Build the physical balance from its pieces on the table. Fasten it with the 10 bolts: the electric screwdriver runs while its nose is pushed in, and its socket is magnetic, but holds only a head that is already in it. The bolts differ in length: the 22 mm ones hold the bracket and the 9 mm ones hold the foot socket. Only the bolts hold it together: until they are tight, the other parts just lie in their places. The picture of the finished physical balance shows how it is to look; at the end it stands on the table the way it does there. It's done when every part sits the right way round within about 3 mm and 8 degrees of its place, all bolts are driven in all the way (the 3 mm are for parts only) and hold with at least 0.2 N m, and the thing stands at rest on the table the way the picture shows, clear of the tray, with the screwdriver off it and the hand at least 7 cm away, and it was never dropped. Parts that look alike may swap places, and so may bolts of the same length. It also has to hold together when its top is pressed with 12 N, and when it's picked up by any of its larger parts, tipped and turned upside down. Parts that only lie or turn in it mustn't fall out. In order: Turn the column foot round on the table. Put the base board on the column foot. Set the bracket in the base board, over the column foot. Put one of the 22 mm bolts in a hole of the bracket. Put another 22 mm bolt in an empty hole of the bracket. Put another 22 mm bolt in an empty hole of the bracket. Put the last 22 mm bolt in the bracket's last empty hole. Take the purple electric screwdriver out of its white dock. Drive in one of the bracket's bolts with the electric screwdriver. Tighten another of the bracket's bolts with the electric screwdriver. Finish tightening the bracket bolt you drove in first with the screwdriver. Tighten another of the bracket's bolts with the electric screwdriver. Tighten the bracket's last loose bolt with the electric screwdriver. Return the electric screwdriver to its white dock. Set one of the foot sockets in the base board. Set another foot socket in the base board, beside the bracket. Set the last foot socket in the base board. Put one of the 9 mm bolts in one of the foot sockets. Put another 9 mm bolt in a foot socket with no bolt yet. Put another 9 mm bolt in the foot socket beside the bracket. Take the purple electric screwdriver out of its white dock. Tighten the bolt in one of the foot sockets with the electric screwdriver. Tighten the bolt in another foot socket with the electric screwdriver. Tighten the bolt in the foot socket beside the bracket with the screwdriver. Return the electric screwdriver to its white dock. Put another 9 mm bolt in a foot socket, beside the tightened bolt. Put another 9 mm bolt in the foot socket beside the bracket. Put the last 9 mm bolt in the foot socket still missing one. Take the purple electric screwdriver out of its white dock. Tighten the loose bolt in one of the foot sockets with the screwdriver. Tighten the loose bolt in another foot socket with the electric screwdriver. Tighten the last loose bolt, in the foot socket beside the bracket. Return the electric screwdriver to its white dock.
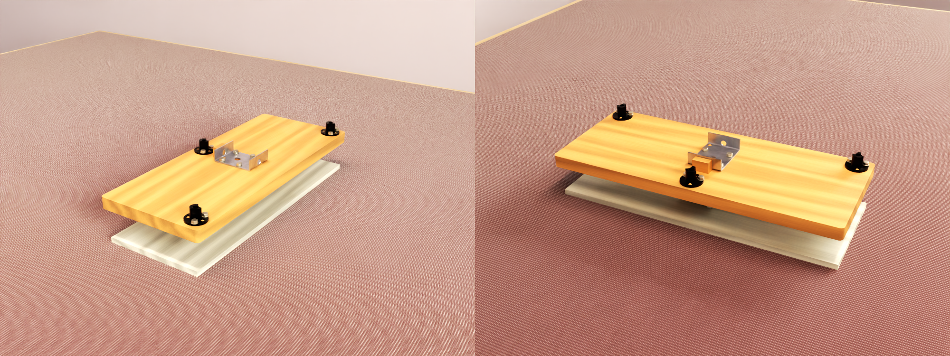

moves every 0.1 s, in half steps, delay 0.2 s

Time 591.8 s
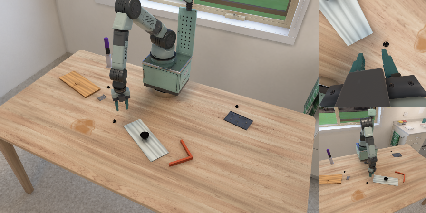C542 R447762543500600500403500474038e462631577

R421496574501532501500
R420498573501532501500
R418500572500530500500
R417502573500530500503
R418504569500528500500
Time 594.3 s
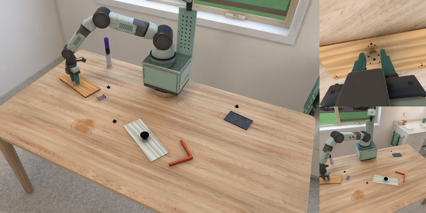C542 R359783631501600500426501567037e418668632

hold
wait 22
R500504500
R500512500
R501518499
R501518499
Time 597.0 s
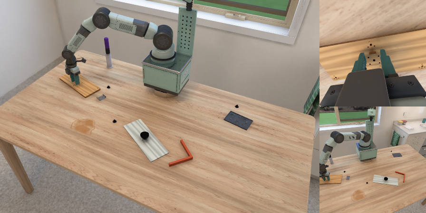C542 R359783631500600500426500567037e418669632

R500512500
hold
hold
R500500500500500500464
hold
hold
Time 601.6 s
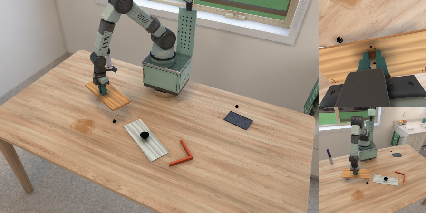C542 R419760571499600500434500575018e453629592

R584498449500504500500
R585502448500504500500
R583504448500506500500
R584506449500504497500
R585508448500504497500
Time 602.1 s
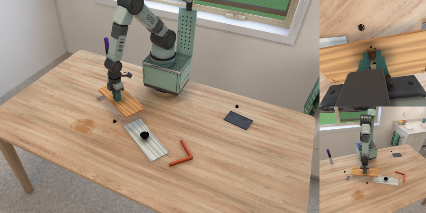C542 R442759557500600500438500578018e466626581

R584512449501504499500
R583514448500506500500
R580520448500506500500
R578526450
R569532457499504499500
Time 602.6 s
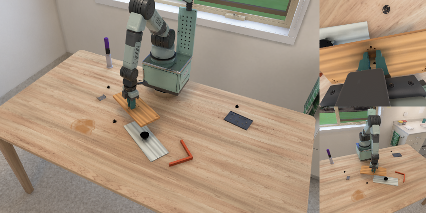C542 R464762544500600500442500581018e481628569

R561538463499504499500
R540536477
R524530489
R507516495
hold
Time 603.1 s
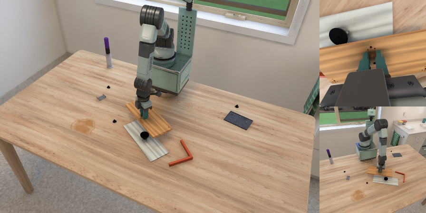C542 R480771534500600500445500583018e491636558

hold
hold
hold
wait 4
R500498492
R496500475501502499500
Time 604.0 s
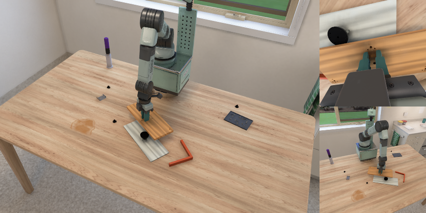C542 R481774533500600500444500583018e491637557

R491500459
R489500450
R491500448500498497500
R489500447
R489502447
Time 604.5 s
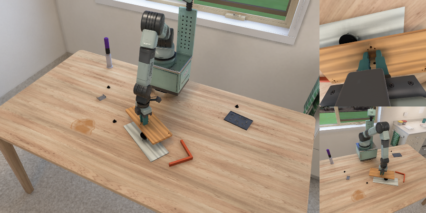C542 R480774524501600501445500584018e492640555

R490502445
R489502450501502499500
R489502452
R493504464
R496506475
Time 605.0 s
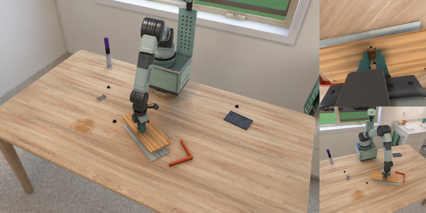C542 R477775511502600502445500584018e492646550

R498508487
R500506494
R500504497
hold
hold
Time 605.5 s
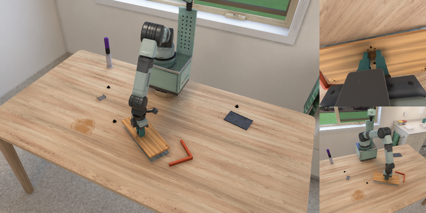C542 R476777506502600501445500584018e492650548

R500500500499500499500
hold
hold
hold
hold
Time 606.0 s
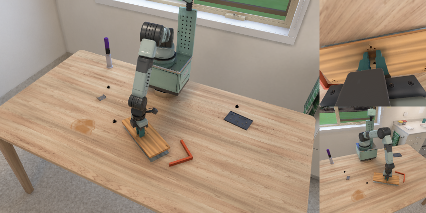C542 R476777506502600501445500584018e491651548

hold
hold
R500502500500500500514
R500502500500500500510
hold
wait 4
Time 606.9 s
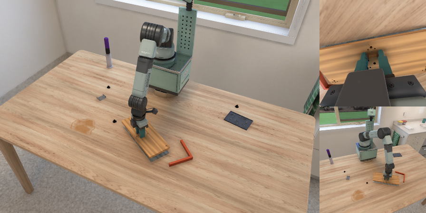C542 R476777506502600501445500584028e491651548

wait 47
R500496500
R500482500
R497464503500500500504
R487444518500504500500
R473430538500508500508
R459436557500512500500
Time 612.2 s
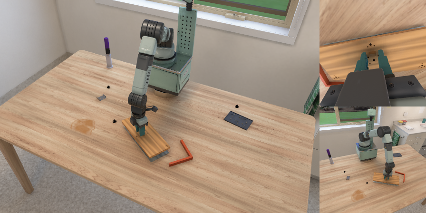C542 R476772506502600501445501584028e492648549

R449450570501514501505
R440462581501516501500
R437470584500516500505
R436478585500518500500
R436482585500518500504
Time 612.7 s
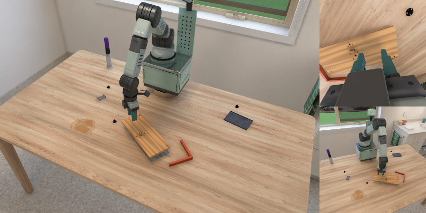C542 R463758524502600501456500590045e487633561

R436486588501518501500
R436490588501518501500
R438496589501518501500
R437498586500518500500
R437500586500516500500
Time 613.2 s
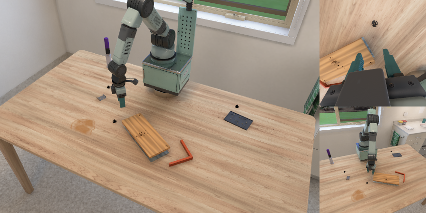C542 R446754546501600500471500596050e477626574

R433502588500518500500
R435506586501518501500
R436510588501518501500
R439516585501516501500
R439522585501518501500
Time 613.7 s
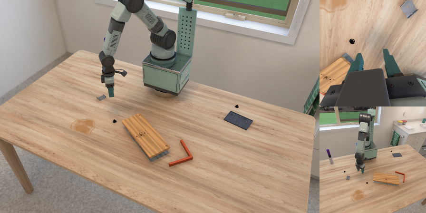C542 R430755569501600500486500599050e465625585

R440528583499518501500
R441536582499516501500
R445548575501514501500
R453556560501512501500
R471554541500508500500
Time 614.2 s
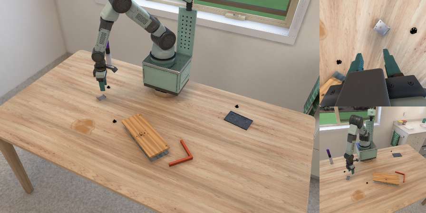C542 R414762591500600500502500600050e450629596

R484548523500506500500
R495528506
hold
hold
hold
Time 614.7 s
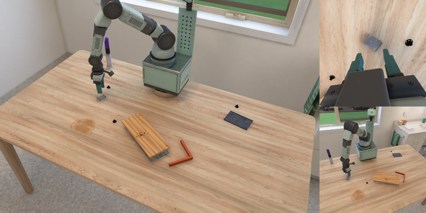C542 R408774598501600500507500600050e438639600

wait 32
R500498500500494500500
R500488503500482500500
R500484506500466500500
R502492507500446500500
R502504507500434500500
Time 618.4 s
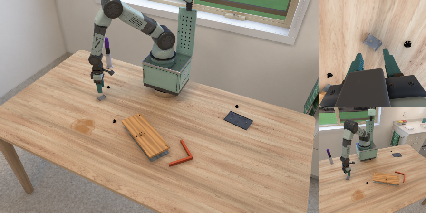C542 R408772598500600500499500600050e439638601

R502518507500430500500
R502532507500434500500
R503550506499444501500
R503558506500460500500
R503554503500478500500
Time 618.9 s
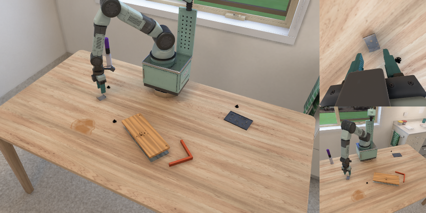C542 R409776600500600500444500583050e436640606

R500538500
R500518500
hold
hold
hold
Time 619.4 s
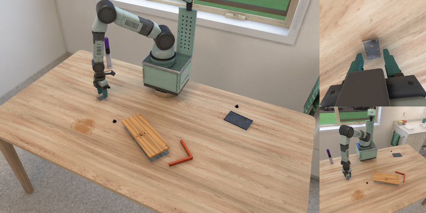C542 R409786601500600500433500574050e429649606

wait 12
R500504500
R499512501
R499518501
R500518500
R500514500
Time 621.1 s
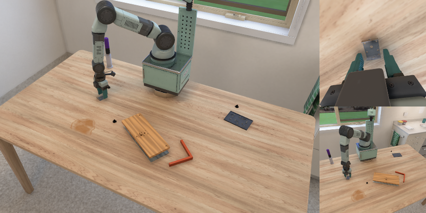C542 R409788601500600500433500574050e429649606

hold
hold
R500500500500500500492
hold
hold
R500500500500500500492
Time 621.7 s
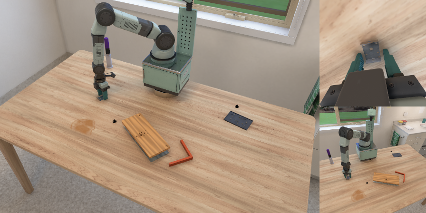C542 R409790601500600500433500574050e427652606

hold
R500500500500500500492
hold
hold
hold
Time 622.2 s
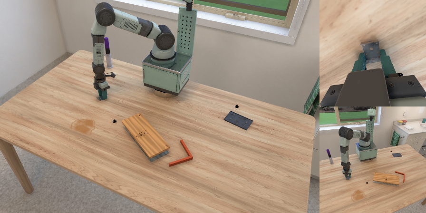C542 R409790601500600500433500574037e427652606

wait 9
R500496500
R500482500
R501462496
R508436483
R516420468
R524422447500502500500
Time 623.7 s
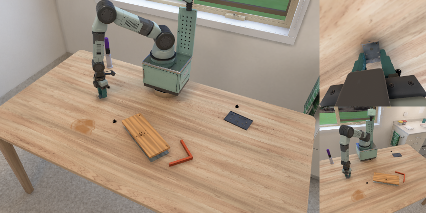C542 R409785600500600500433500574037e429649606

R534436431500504500500
R543448417501504499500
R547458413500504497500
R552466407499504499500
R555472407500506500500
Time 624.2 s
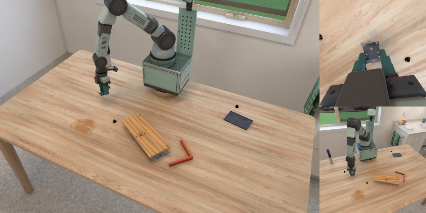C542 R417767584500600501435500576037e444634597

R557480411500504500500
R560484411500504500500
R564488412500504500500
R567490415500504500500
R573494415499504499500
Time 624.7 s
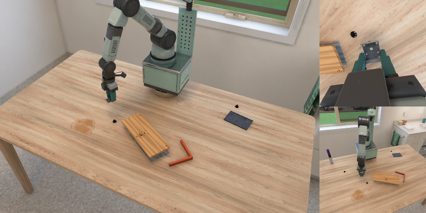C542 R433761560500600501438500578037e460629583

R570496420499506499500
R573500420
R574504422499504501500
R579508423500504500500
R579510428500504500500
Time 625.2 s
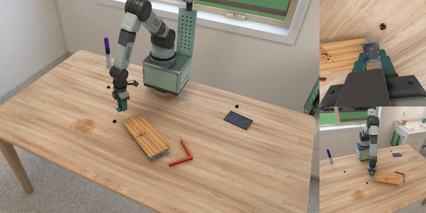C542 R451760538500600500441500581037e475630571

R582516431500504500500
R582520434500504500500
R585526437
R582532442499504499500
R565542456
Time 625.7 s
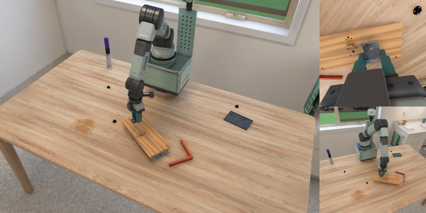C542 R473764520500600501444499583037e491635559

R541546473
R521540486
R507528495
R500516500
hold
